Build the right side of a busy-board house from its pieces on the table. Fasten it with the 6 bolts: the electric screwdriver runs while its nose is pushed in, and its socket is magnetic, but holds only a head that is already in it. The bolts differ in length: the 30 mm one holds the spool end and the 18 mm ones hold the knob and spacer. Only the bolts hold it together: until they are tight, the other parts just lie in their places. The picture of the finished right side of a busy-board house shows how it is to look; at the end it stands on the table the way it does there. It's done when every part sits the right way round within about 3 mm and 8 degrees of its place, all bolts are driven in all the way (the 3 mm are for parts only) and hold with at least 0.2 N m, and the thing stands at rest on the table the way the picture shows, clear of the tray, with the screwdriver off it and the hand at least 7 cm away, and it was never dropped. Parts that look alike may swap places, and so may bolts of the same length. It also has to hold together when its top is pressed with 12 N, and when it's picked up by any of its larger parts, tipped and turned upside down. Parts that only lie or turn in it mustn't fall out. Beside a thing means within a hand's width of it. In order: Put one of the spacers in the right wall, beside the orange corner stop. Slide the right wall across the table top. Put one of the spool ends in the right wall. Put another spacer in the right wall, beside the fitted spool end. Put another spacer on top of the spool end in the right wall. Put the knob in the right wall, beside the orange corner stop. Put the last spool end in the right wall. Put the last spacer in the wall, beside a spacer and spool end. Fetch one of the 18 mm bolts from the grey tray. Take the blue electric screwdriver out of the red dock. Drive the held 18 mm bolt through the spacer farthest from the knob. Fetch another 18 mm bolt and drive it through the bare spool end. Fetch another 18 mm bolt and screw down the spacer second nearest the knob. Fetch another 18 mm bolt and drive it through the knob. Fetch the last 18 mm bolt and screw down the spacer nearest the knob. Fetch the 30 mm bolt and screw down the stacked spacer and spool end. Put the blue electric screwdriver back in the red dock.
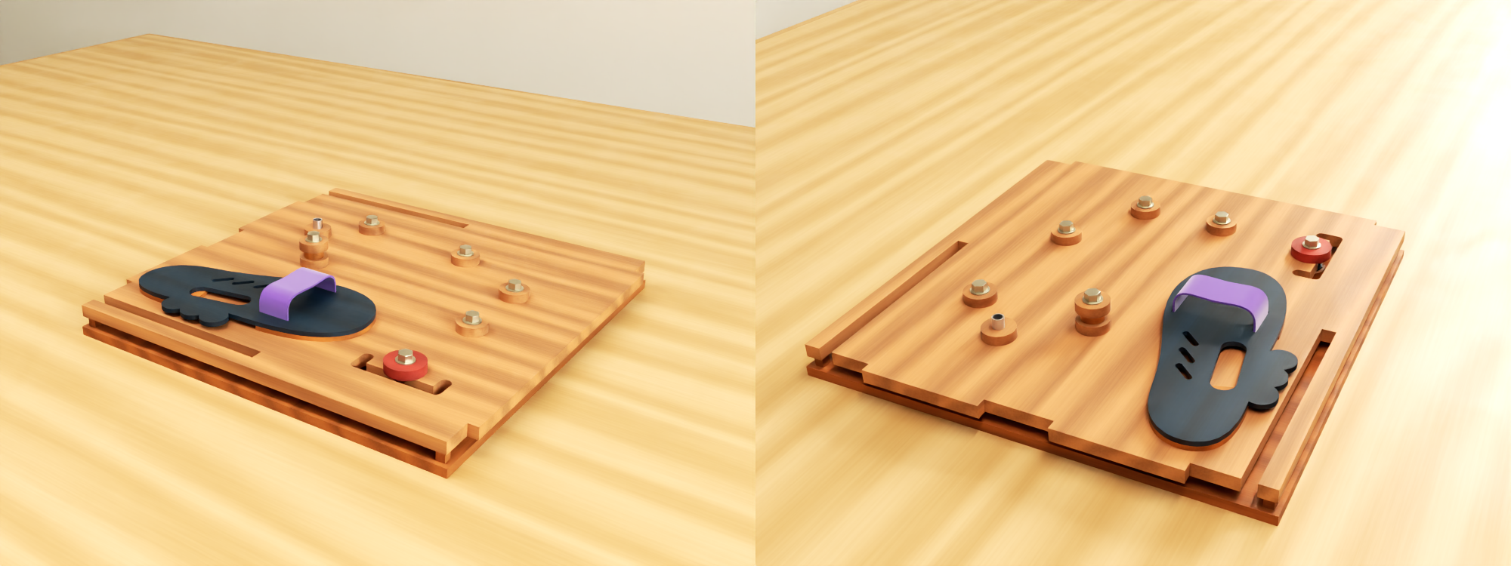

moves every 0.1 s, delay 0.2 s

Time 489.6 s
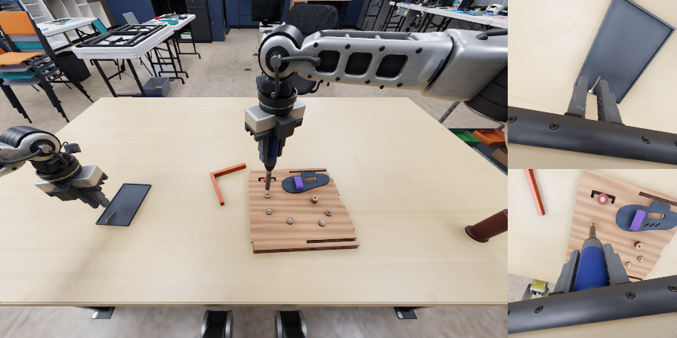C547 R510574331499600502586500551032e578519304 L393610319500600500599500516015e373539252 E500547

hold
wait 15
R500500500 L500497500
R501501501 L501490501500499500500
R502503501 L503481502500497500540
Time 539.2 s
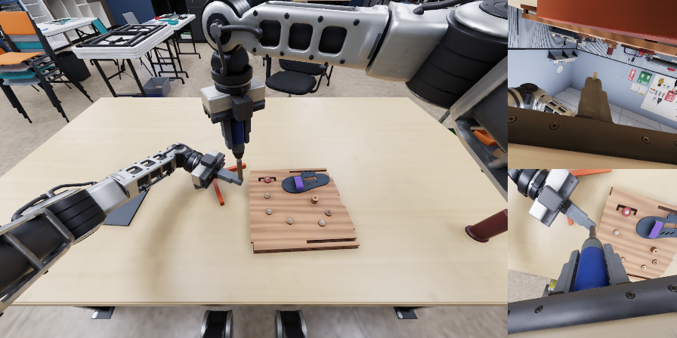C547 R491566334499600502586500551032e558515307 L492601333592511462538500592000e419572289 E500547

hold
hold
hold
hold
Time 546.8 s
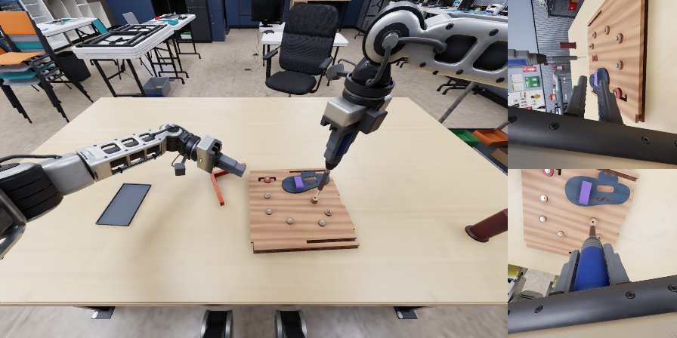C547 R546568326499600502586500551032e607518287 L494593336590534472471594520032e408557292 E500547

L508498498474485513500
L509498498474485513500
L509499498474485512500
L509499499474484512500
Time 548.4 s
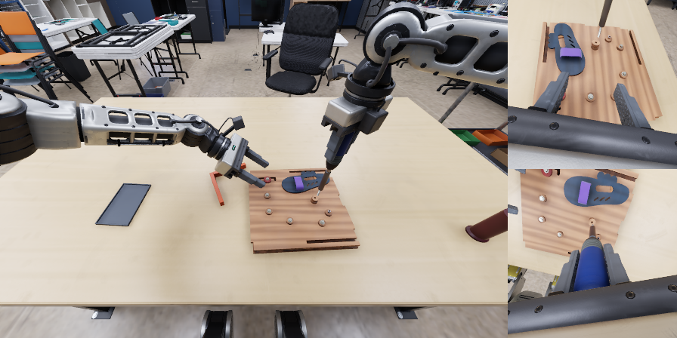C547 R546568326499600502586500551032e607518287 L508594334581557486483500401064e413532301 E500547

L500500499
hold
hold
hold
hold
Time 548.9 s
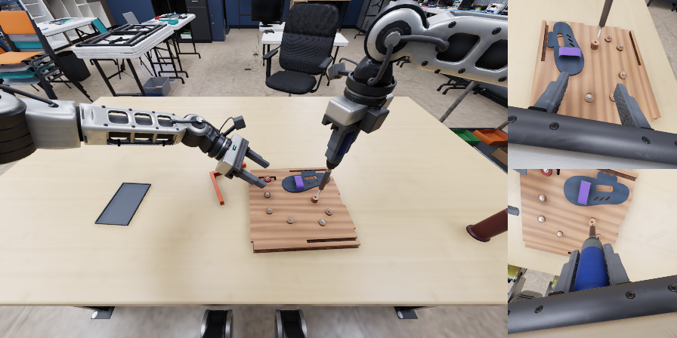C547 R546567326499600502586500551032e607518287 L509594333581557486483500401064e413533301 E500547

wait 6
R500500500
R499502501
R499503502
R499504502
R498503501
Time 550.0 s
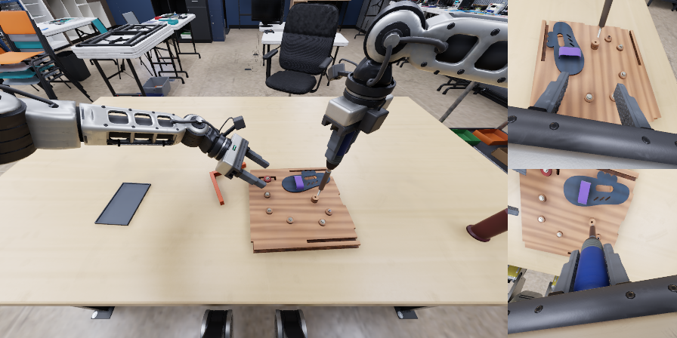C547 R546568326499600502586500551032e607518287 L509594333581557486483500401064e413533301 E500547

R498503500
R499502500
hold
hold
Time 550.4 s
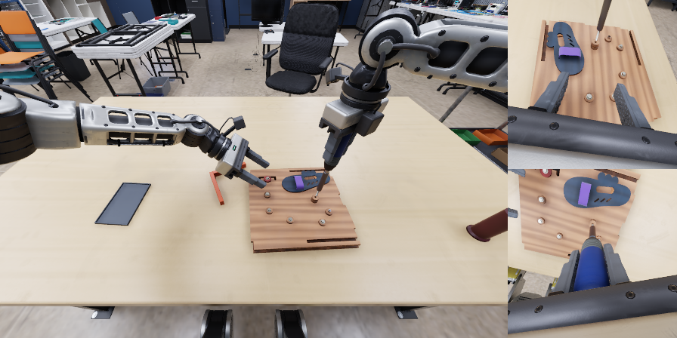C547 R545570327499600502586500551032e607519288 L509594333581557486483500401064e413533300 E500547

hold
hold
hold
hold
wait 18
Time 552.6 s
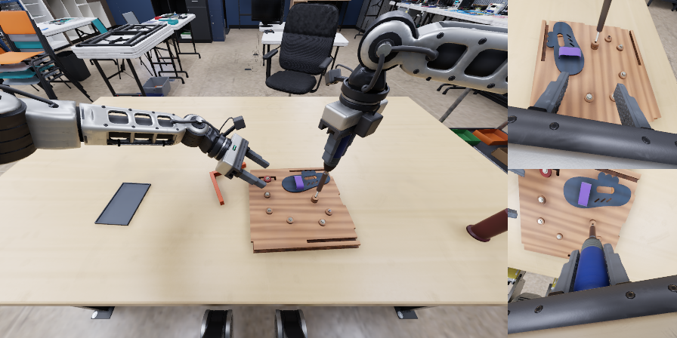C547 R545570327499600502586500551032e607519288 L509594333581557486483500401064e413533301 E500547

hold
hold
hold
hold
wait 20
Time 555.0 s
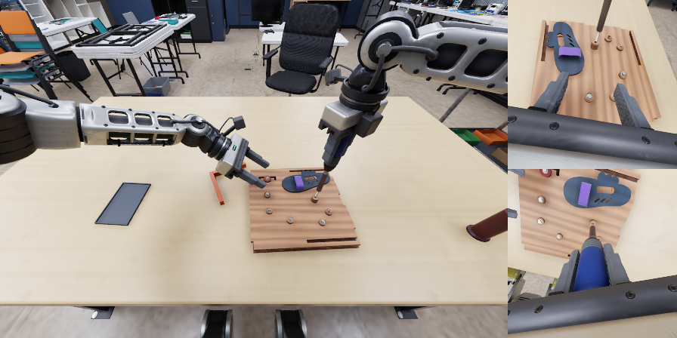C547 R545570327499600502586500551032e607519288 L509594333581557486483500401064e413533301 E500547

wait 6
R499500501
R499501501
hold
R500501499
R500501499
R500502500
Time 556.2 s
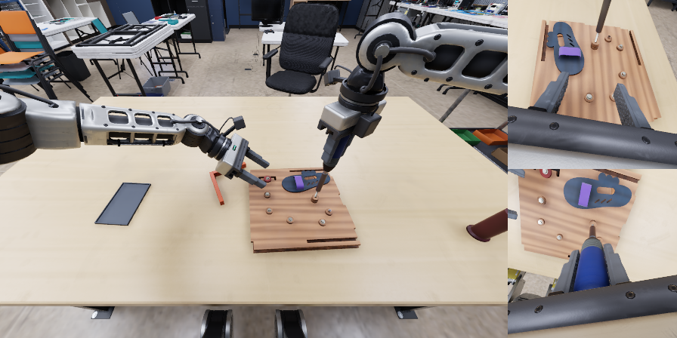C547 R545571327499600502586500551032e606519288 L509594333581557486483500401064e413533300 E500547

hold
hold
hold
hold
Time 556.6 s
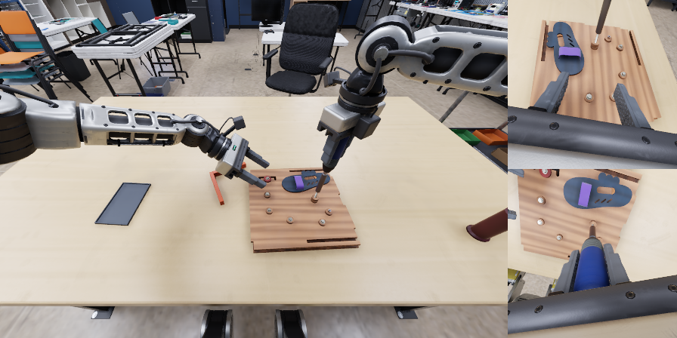C547 R545571327499600502586500551032e606520288 L509594333581557486483500401064e413533301 E500547

hold
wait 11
R501498499
R501496499
hold
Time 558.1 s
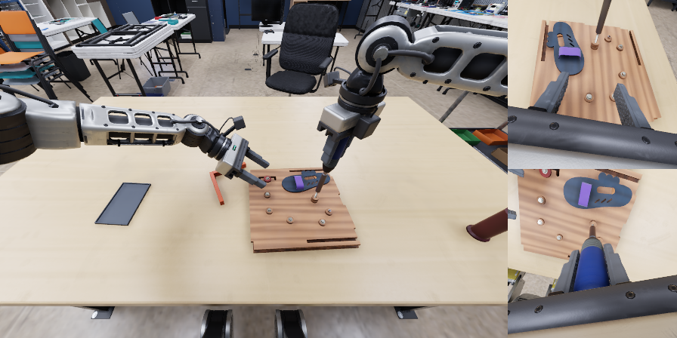C547 R545571327499600502586500551032e606520288 L509594333581557486483500401064e413533301 E500547

R500499501
R501501501
hold
R500501500
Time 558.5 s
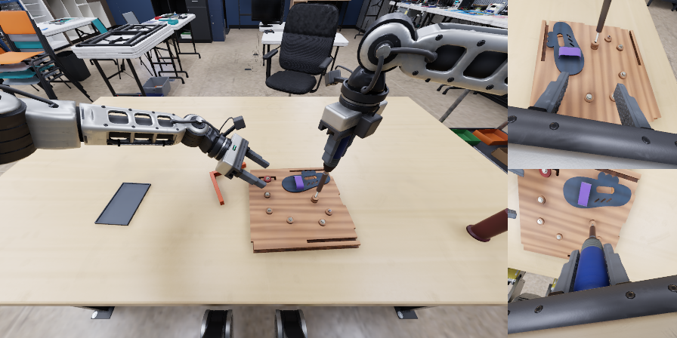C547 R545571327499600502586500551032e607519288 L509594333581557486483500401064e413533301 E500547

hold
hold
hold
hold
hold
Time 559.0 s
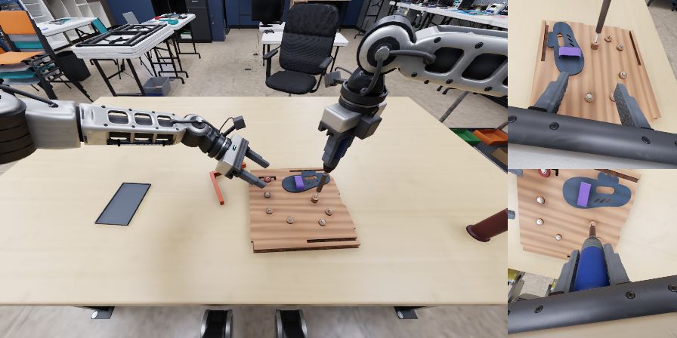C547 R545571327499600502586500551032e607520288 L509594333581557486483500401064e413533301 E500547

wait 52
R500498500
R499497500
hold
R500499501
R500500501
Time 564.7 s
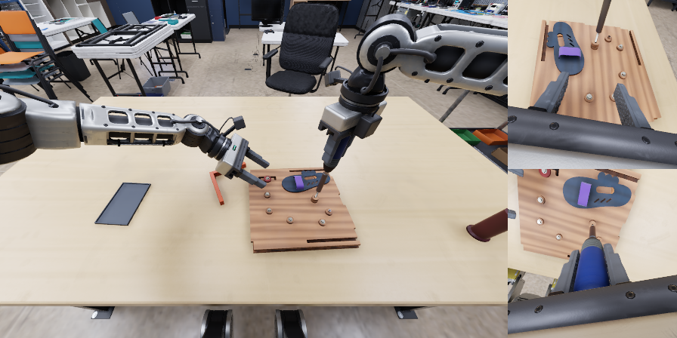C547 R545571327499600502586500551032e607519288 L509594333581557486483500401064e413533301 E500547

hold
R499501500
hold
hold
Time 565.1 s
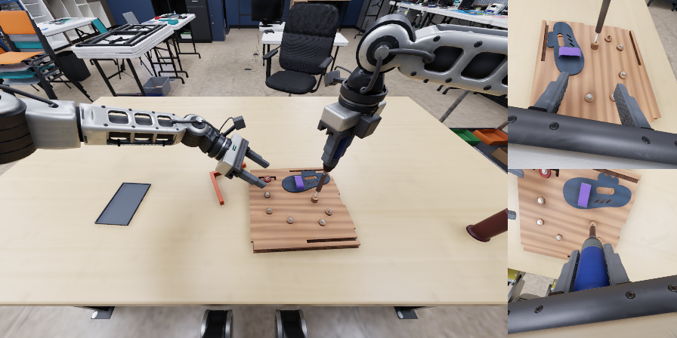C547 R545571327499600502586500551032e606520288 L509594333581557486483500401064e413533301 E500547

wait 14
R500501500
hold
hold
hold
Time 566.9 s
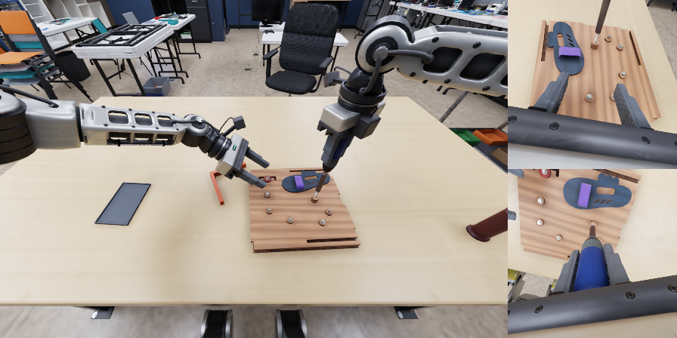C547 R545571327499600502586500551032e606520288 L509594333581557486483500401064e413533301 E500547

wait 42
R500500500
R500498500
R500497500
R500497499
hold
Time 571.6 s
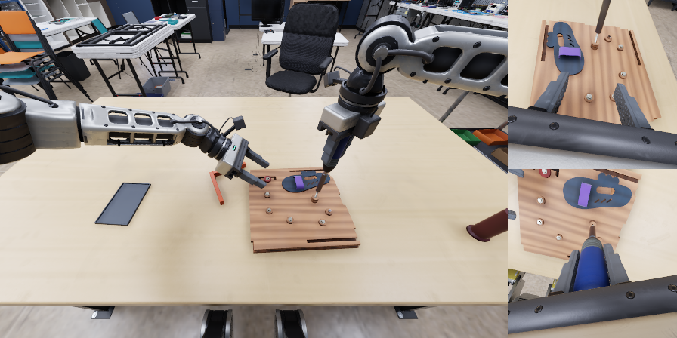C547 R545571327499600502586500551032e606520288 L509594333581557486483500401064e413533300 E500547

hold
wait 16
R501499500
hold
hold
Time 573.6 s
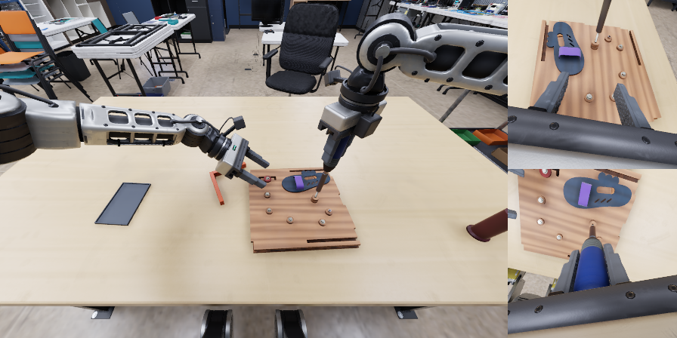C547 R545571327499600502586500551032e607519288 L509594333581557486483500401064e413533301 E500547

hold
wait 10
R499501500
R499502500
hold
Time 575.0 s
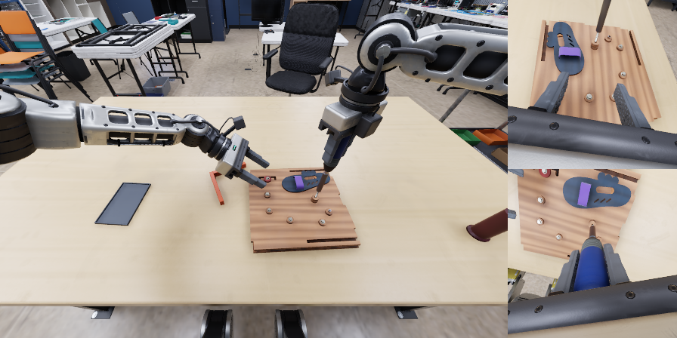C547 R545571327499600502586500551032e607519288 L509594333581557486483500401064e413533301 E500547

hold
hold
hold
hold
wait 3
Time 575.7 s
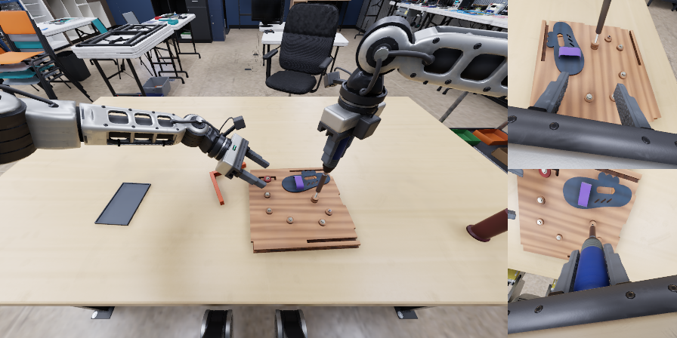C547 R545571327499600502586500551032e607520288 L509594333581557486483500401064e413533301 E500547

hold
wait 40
R500500500
R500502500
R500504500
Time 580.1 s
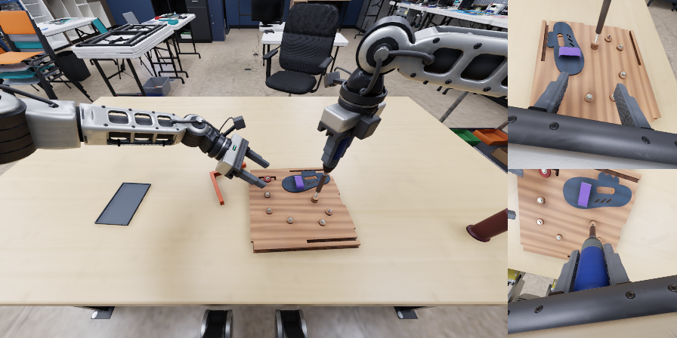C547 R545571327499600502586500551032e607520288 L509594333581557486483500401064e413533301 E500547

R500505500
R501505500
R501505500
R500504500
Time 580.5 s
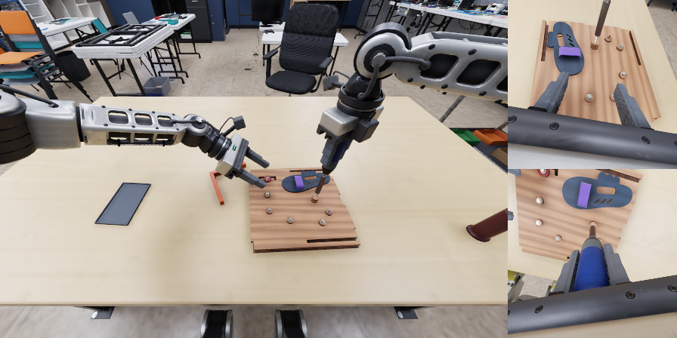C547 R545573327499600502586500551032e607521288 L509594333581557486483500401064e413533301 E500547

R500502500
hold
hold
hold
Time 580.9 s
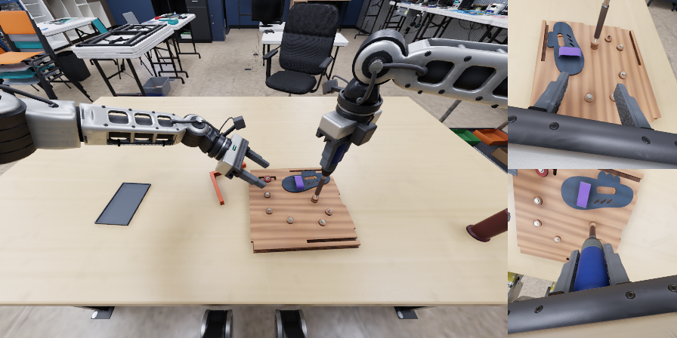C547 R545575327499600502586500551032e607521288 L509594333581557486483500401064e413533301 E500547

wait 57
L503503497500499500500
L510508492500498500500
L520514487500495500500
L531521485500491500500
L536523487500490500500
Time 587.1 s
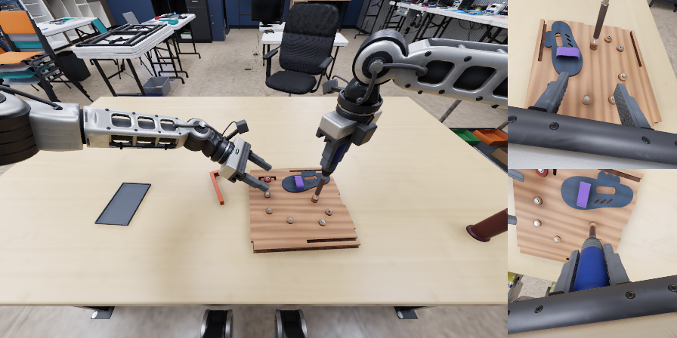C547 R545575327499600502586500551032e607521288 L512596331581557488486500401064e413533301 E500547

L535520492500491500500
L529516496500493500500
L522512499
L513506500
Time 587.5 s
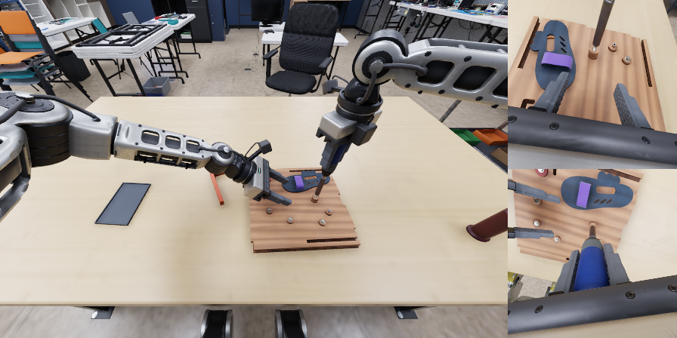C547 R545575327499600502586500551032e607521288 L526605327582557499499499400064e422536304 E500547

L506502500
hold
hold
hold
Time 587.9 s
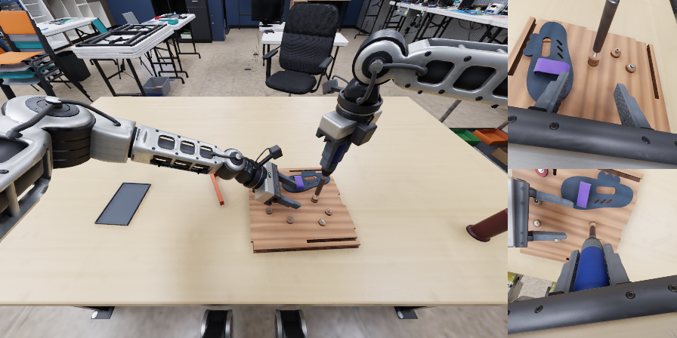C547 R545575327499600502586500551032e607521288 L531608327582557500501499400064e428538305 E500547

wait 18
R499499500
R499501500
R499503499
R500503499
hold
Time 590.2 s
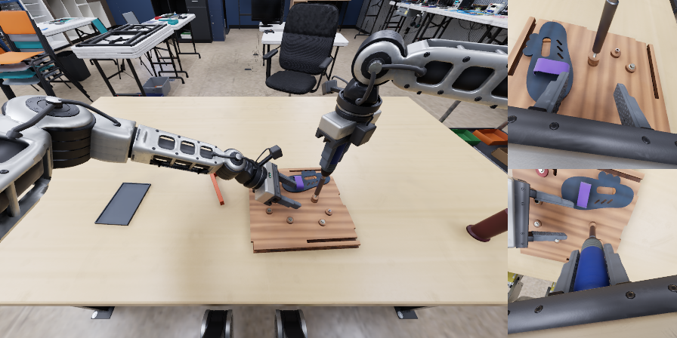C547 R545576327499600502586500551032e607522288 L531608327582557500501499400064e428538306 E500547

hold
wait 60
R500500500
R500503500
hold
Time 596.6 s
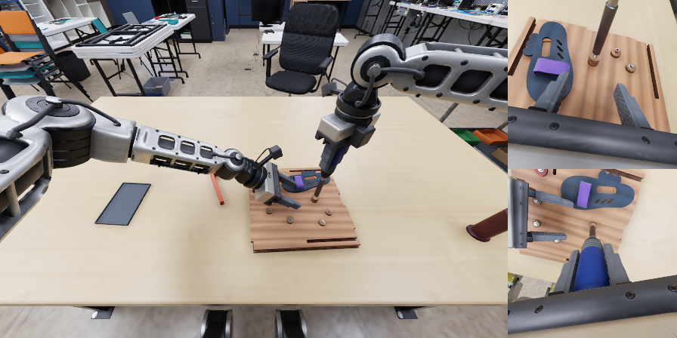C547 R545576327499600502586500551032e607522288 L531608327582557500501499400064e428538306 E500547

hold
R500501500
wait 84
R500502500
R500503499
R500504499
R500505499
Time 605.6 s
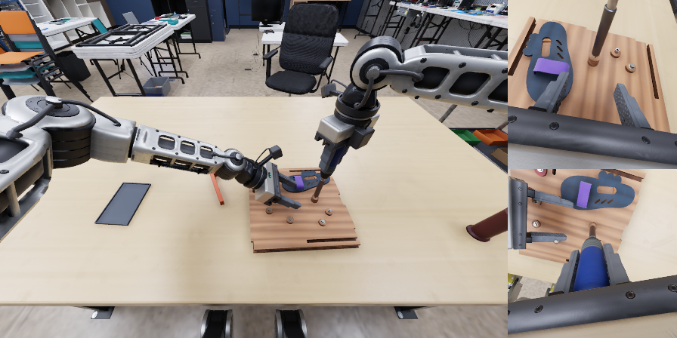C547 R545577327499600502586500551032e607522288 L531608327582557500501500400064e428538306 E500547

hold
R500504500
R500504500
hold
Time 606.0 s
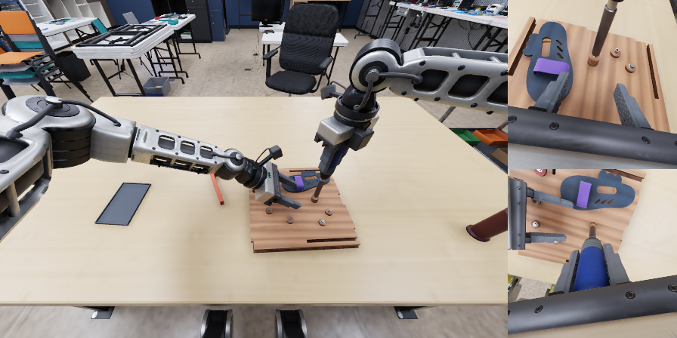C547 R545578327500600502586499551032e607523288 L531608327582557500501500400064e428539306 E500547

R500504500
R500504500
hold
R500504500
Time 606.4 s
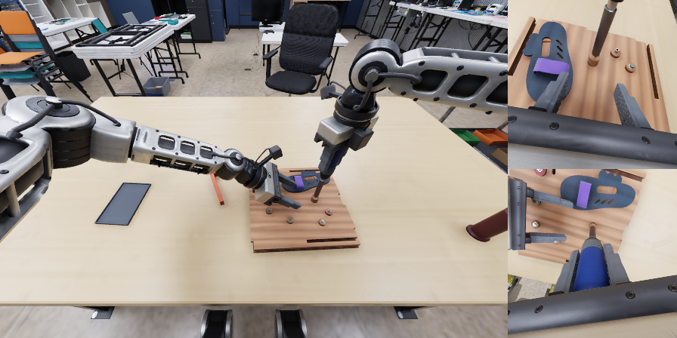C547 R545578327500600502586499551032e607523288 L531608327582557500501500400064e428539306 E500547

hold
R500504501
hold
R500504500
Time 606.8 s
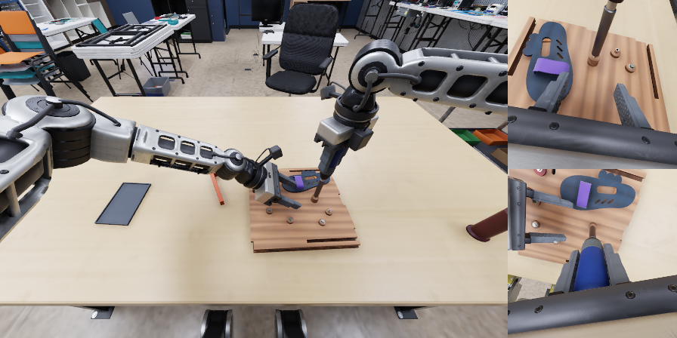C547 R545578327500600502586499551032e607523288 L531608327582557500501500400064e428539306 E500547

hold
hold
hold
hold
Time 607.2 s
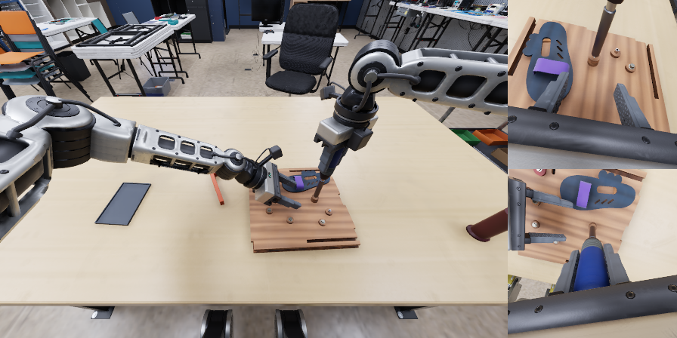C547 R545578327500600502586499551032e607523288 L531608327582557500501500400064e428539306 E500547

hold
hold
hold
hold
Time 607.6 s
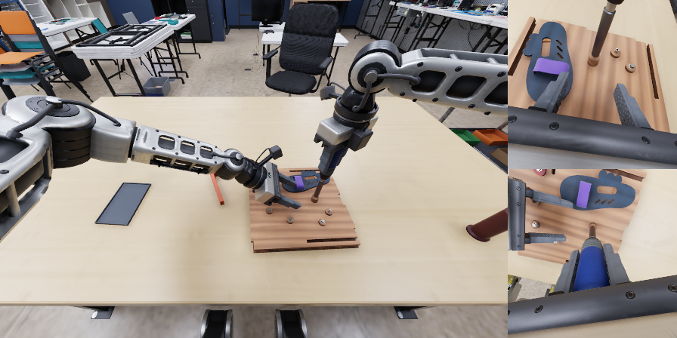C547 R545578327500600502586499551032e607523288 L531608327582557500501500400064e428538306 E500547

hold
hold
hold
hold
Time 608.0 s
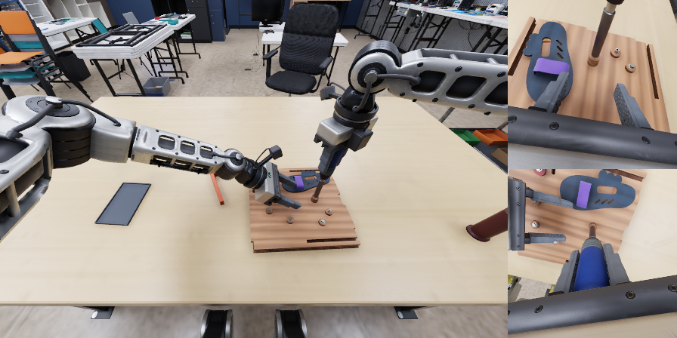C547 R545578327500600502586499551032e607523288 L531608327582557500501500400064e428538306 E500547

hold
hold
R500501500
hold
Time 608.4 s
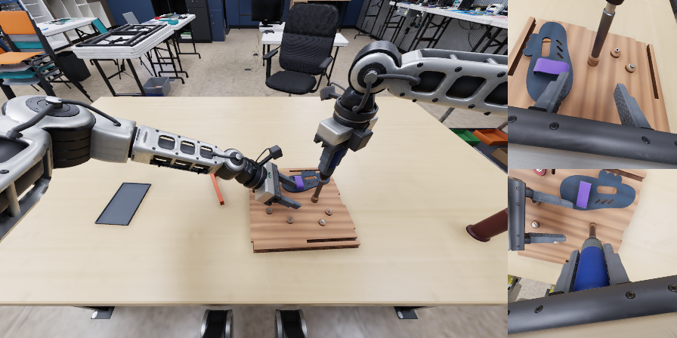C547 R545578327500600502586499551032e607523288 L531608327582557500501500400064e428538306 E500547

R500501500
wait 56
R500503500
R500506500
R500506500
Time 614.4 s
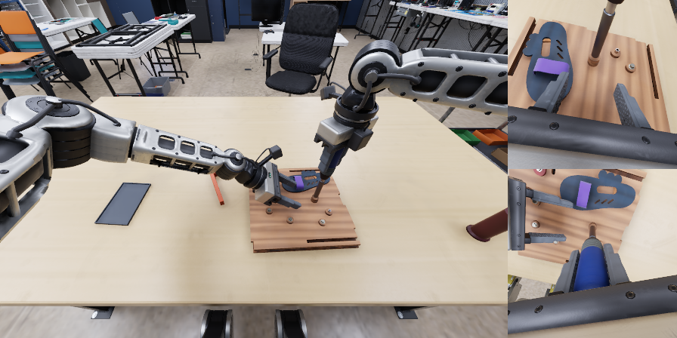C547 R545578327500600502586499551032e607523288 L531608327582557500501500400064e428538306 E500547

hold
R500502500
R500499500
R500499500
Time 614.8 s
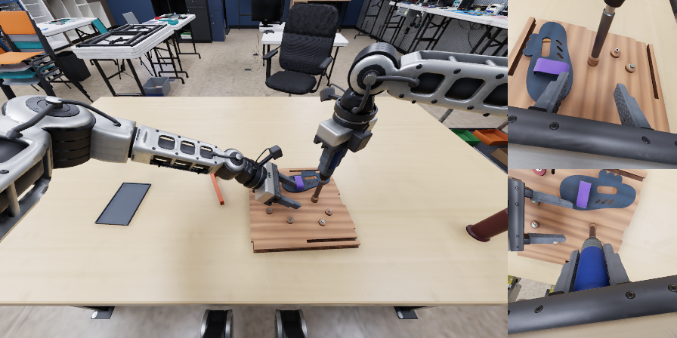C547 R545579327500600502586499551032e607523288 L531608327582557500501500400064e428539306 E500547

R500500500
hold
hold
hold
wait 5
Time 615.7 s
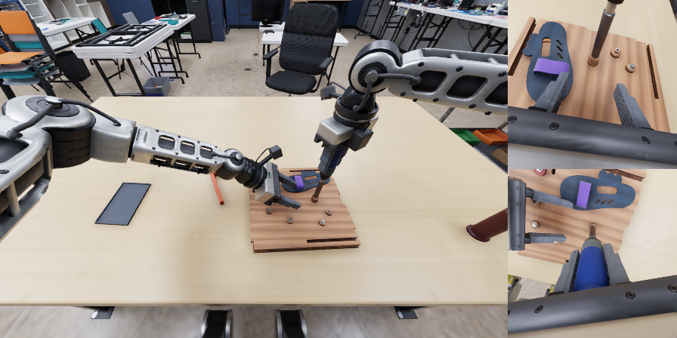C547 R545578327499600502586499551032e607523288 L531608327582557500501500400064e428538306 E500547

hold
R500503499
R500505499
R500506499
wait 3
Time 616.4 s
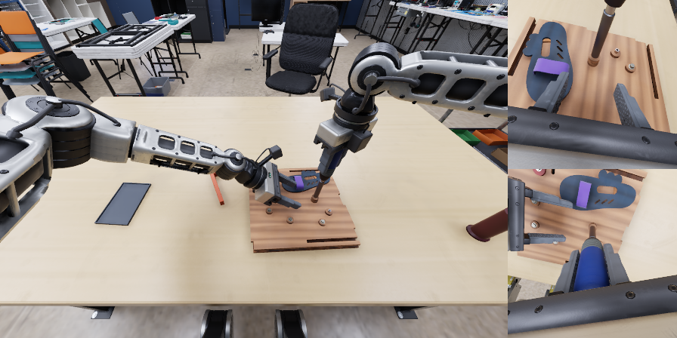C547 R545579327500600502586499551032e607523288 L531608327582557500501500400064e428538306 E500547

R500502500
R500499500
hold
R500500499
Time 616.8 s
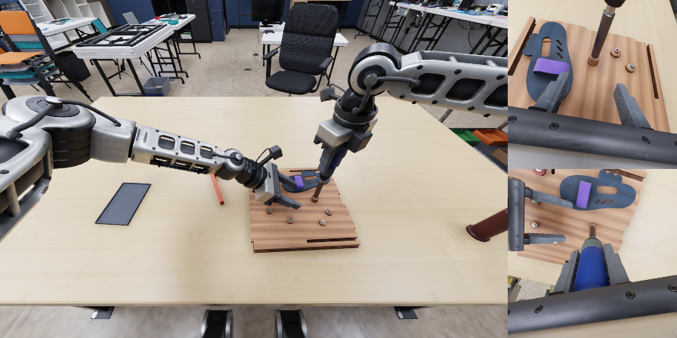C547 R545579327500600502586499551032e607523288 L531608327582557500501500400064e428539306 E500547

hold
hold
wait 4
R500501500
hold
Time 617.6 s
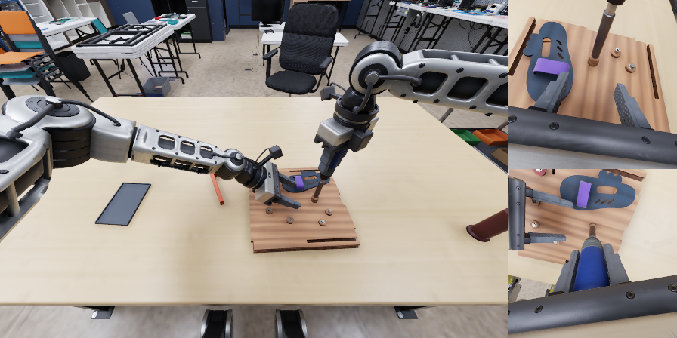C547 R545578327500600502586499551032e607523288 L531608327582557500501499400064e428538306 E500547

hold
R500502500
R500504500
R500505500
hold
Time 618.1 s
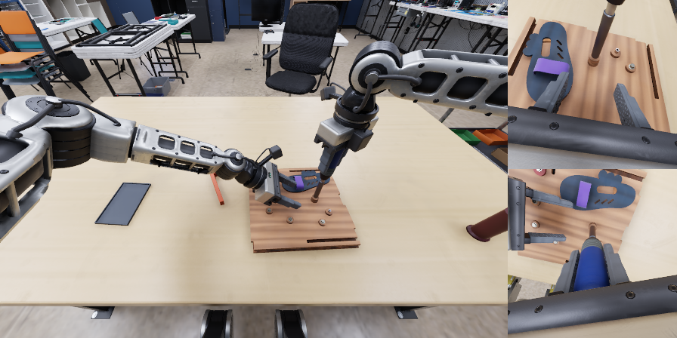C547 R545578327499600502586499551032e607523288 L531608327582557500501500400064e428538306 E500547

hold
R500501500
R500499500
hold
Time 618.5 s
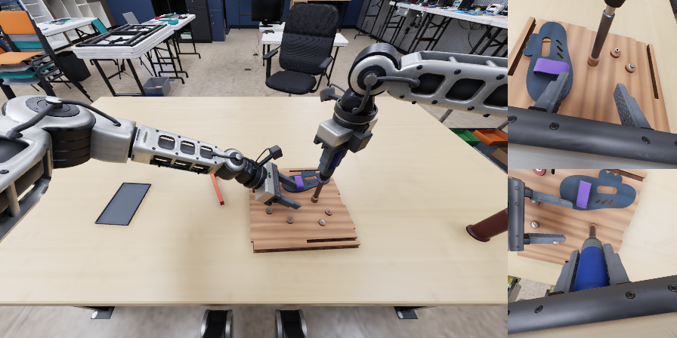C547 R545579327499600502586499551032e607523288 L531608327582557500501500400064e428539306 E500547

hold
hold
hold
hold
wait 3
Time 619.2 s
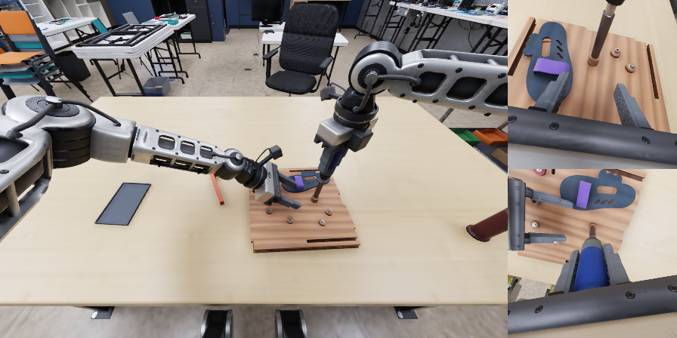C547 R545579327499600502586499551032e607523288 L531608327582557500501499400064e428538306 E500547

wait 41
R500502500
R500504500
R500506500
hold
hold
R500501501
R500499501
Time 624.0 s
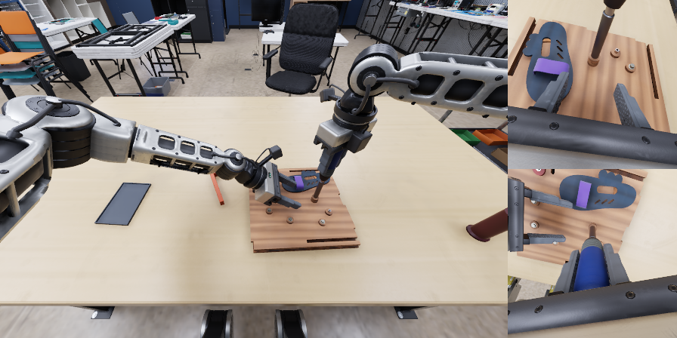C547 R545579327500600502586499551032e607524288 L531608327582557500501500400064e428538306 E500547

hold
R500500500
hold
hold
